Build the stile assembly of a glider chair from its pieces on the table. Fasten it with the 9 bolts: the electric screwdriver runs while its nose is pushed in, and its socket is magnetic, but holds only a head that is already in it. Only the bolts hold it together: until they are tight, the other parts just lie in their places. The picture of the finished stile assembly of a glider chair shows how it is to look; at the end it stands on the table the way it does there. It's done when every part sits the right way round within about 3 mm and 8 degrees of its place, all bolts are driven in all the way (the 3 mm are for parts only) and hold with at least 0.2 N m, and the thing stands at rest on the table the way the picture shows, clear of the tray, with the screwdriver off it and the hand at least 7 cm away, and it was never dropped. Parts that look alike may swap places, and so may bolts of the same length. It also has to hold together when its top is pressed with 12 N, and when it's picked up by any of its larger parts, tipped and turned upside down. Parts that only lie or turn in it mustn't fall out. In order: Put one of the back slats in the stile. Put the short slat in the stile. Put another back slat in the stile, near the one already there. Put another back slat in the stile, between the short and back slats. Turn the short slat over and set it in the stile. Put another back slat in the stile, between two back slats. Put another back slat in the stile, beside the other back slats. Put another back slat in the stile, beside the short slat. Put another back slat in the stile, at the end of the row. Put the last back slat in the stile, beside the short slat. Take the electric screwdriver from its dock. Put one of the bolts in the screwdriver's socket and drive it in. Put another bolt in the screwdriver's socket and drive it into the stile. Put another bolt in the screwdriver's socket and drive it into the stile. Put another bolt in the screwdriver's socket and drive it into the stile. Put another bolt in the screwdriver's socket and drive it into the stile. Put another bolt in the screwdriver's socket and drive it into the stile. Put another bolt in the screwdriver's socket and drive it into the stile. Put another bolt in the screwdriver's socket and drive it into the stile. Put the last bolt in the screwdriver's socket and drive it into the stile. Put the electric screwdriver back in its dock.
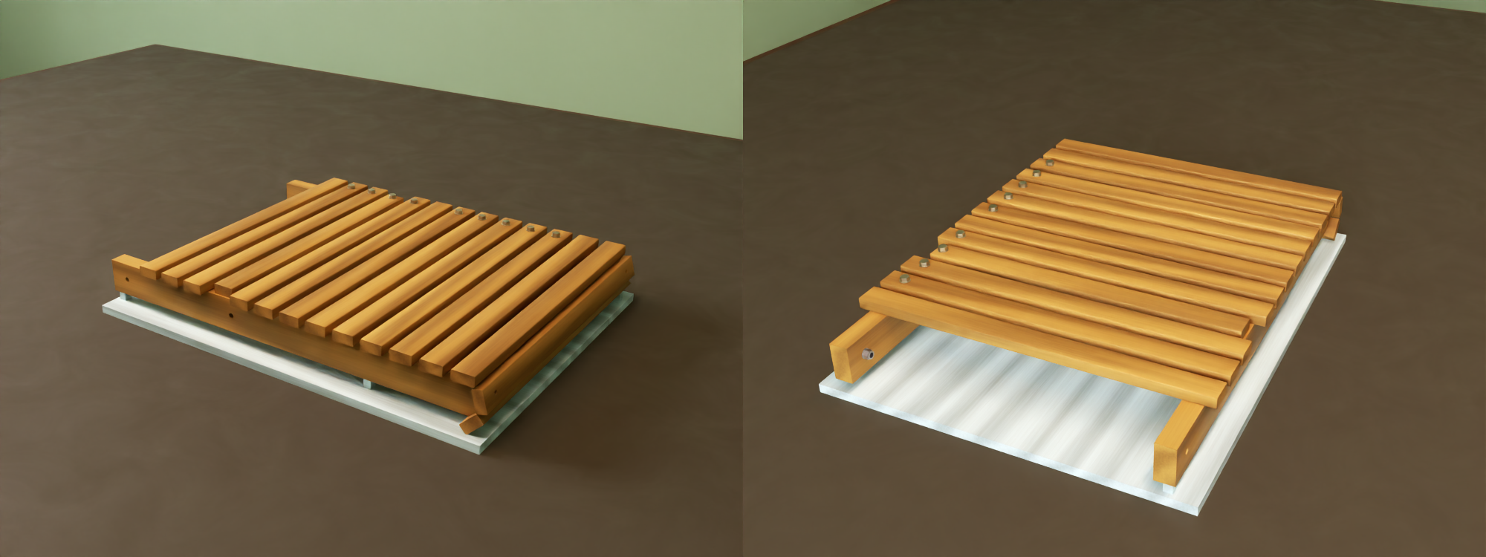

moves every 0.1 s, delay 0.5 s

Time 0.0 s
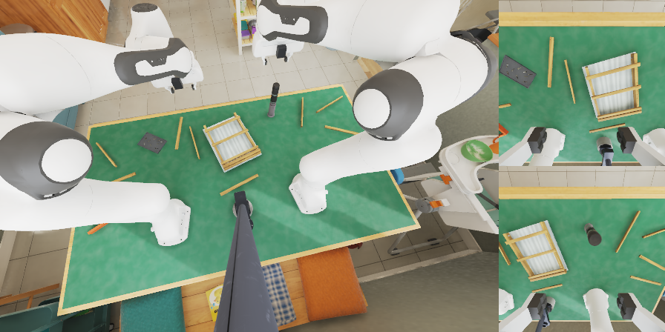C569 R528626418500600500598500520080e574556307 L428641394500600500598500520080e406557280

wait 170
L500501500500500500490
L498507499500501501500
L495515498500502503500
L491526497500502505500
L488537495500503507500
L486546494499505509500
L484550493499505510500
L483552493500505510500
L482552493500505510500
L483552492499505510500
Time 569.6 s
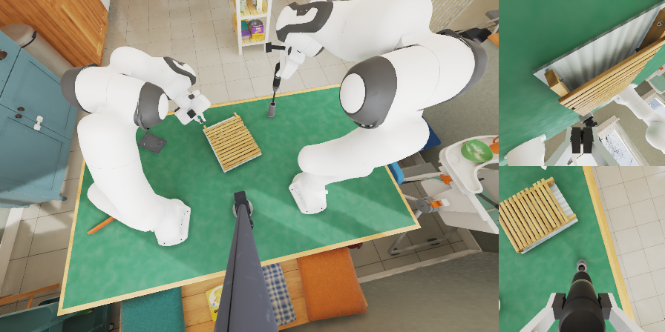C569 R532640425459591502505500600036e569557311 L440697394558566452581451532002e419585330

R479492487500482500500 L547493509482493497500
R478492487500482500500 L545493510482493497500
R478491486500482500500 L545492510482494497500
R478492486499481501500 L544493510482495497500
R479492486499481501500 L544494509482495497500e508530511
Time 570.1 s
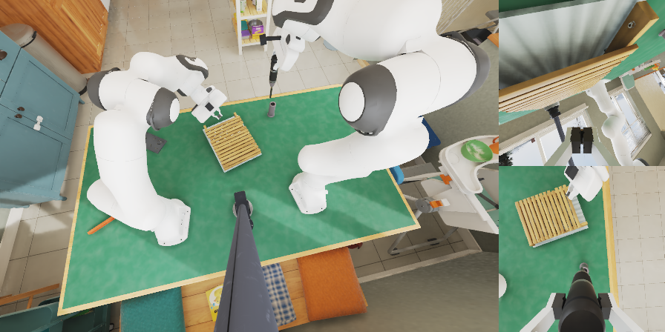C569 R524630420462592492480500598036e569557309 L464693399568547444573462557002e423595336

R479493487498482501500 L541495509483496497500
R480493488499484502500 L536496508485497498500
R484498490499487502500 L528497508488497498500
R489507492499491501500 L519497506492497498500
R493514495499494500500 L511498504495497499500
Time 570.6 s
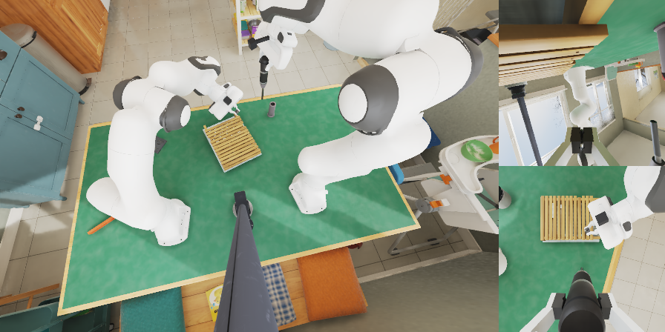C569 R512626412466592480447500585036e568557312 L489689404575524438566483573002e426609343

R497515498 L505499503
R499511500
hold
R500500500
hold
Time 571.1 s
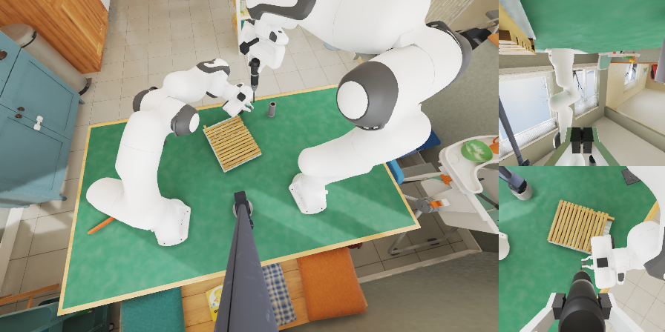C569 R504627407471591470428500570036e568557315 L504687407578508438563499578002e428619345

hold
hold
hold
hold
hold
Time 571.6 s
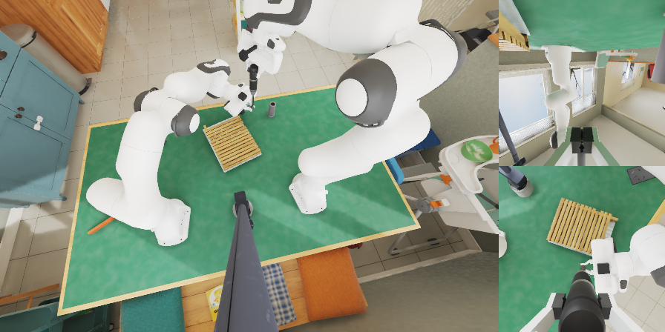C569 R503631406471591470427500569036e568557316 L505687407578508439562499579002e428619345

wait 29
R501500500
R502503500
R502504500
R501504500
R500503501
R500503501
R500503501 L500499500
R500502500501500500500
R500502500
R500502500
